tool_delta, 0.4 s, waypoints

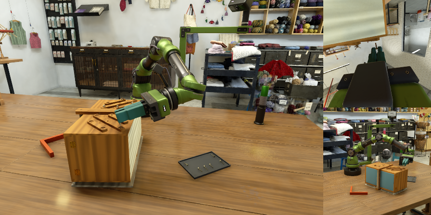R -106 188 478, -92 24 -32, 34 3 -94, 6. Camera 400, 0 33 95, 100 -1 0

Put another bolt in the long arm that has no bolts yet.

R510501501500500500494
